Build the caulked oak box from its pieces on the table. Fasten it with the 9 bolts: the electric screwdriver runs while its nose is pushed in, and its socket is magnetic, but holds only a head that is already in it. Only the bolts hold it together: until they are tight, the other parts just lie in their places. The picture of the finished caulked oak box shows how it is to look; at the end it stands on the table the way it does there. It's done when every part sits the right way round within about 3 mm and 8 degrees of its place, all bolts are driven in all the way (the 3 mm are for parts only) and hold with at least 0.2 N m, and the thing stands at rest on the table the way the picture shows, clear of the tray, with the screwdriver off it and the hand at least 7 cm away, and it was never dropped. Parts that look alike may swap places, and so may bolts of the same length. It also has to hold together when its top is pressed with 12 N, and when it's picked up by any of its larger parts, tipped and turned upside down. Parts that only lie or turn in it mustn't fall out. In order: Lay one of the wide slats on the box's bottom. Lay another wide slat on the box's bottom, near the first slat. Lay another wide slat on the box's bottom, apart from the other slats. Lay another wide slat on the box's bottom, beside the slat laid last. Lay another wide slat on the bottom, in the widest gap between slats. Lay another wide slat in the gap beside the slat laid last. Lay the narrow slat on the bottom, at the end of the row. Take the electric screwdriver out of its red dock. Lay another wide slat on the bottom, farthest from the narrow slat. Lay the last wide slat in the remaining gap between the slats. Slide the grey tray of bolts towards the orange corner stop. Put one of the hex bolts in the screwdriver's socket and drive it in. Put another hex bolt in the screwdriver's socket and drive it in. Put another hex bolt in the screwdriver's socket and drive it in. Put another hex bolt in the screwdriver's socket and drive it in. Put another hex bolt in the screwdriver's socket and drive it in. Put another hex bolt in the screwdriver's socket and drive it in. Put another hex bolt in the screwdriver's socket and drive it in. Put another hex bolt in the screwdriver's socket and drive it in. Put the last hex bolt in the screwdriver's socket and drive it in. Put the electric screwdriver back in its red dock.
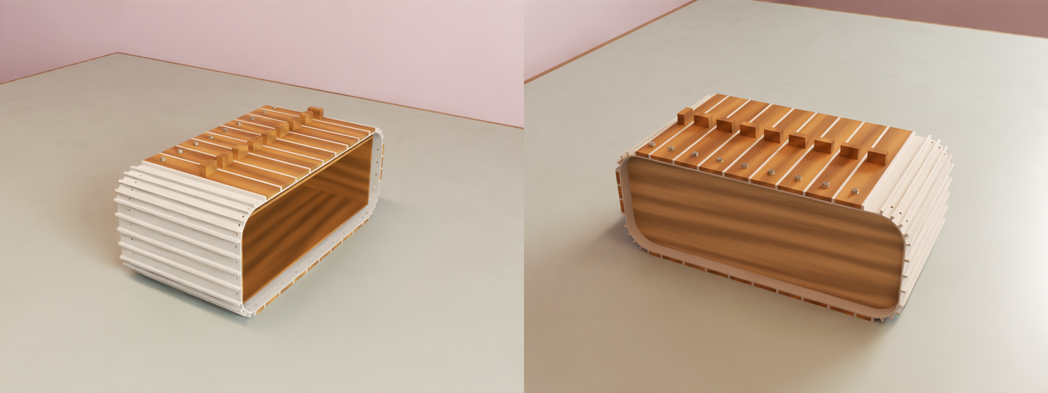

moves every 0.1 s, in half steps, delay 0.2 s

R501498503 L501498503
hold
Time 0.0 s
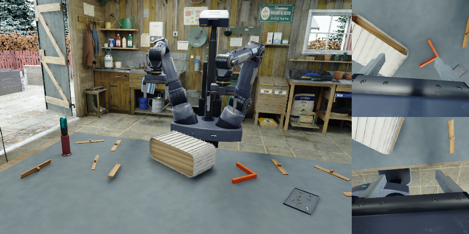C516 R474569585500600500403500523110e478500663 L556574538502600500597498477110e607503597

hold
L502500501
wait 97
R502496501 L501494503
R502484501e501484498 L501482503e500484500
R502466501e501464498 L501466503e500466500
R501452503e500450500 L502452501e499450497
R501444503e498444499 L502446501e499444497
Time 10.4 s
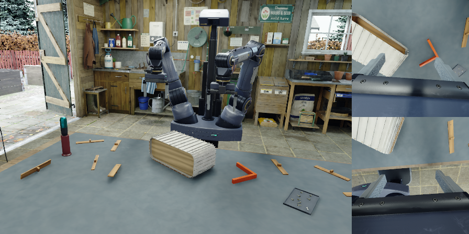C516 R474566585500600500403500523110e478499663 L556571538502600500597498477110e607502597

R502442501e498440499 L501442503e499440497
R502444501e499438497 L501444503e499438497
R501452503e496440498 L502452501e500442496
R501466503e495452497 L502466501e501452494
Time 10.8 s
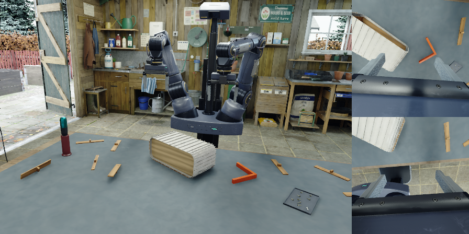C516 R474555585500600500403500523110e478489663 L556559538502600500597498477110e607491598

hold
hold
hold
R501494503
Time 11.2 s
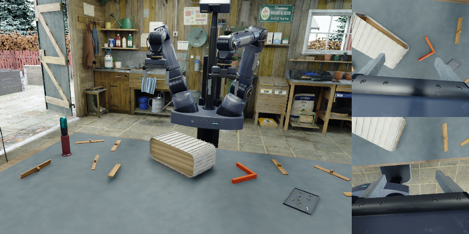C516 R474549585500600500403500523110e478480663 L556554538502600500597498477110e607483597

L501496503
hold
hold
hold
hold
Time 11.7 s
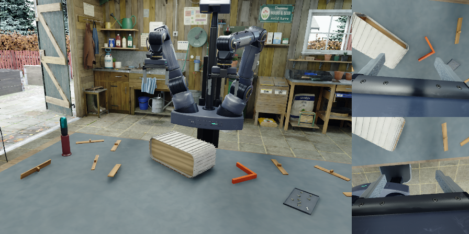C516 R474549585500600500403500523110e478481663 L556554538502600500597498477110e607483597

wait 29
L502498501
L508490502
L518482500
L543490493500504500500
L569506488500506500460
L588524490500510500460
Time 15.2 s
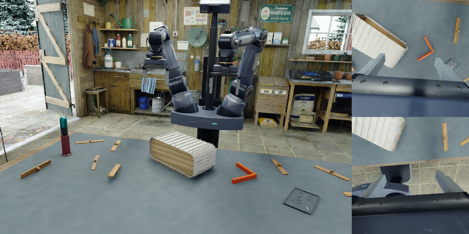C516 R473549585500600500403500523110e478481663 L559552538502600500597498477110e608483598

L596536492500512500460
L595542491500514500500
L594546488500514500460
L596550487500514500460
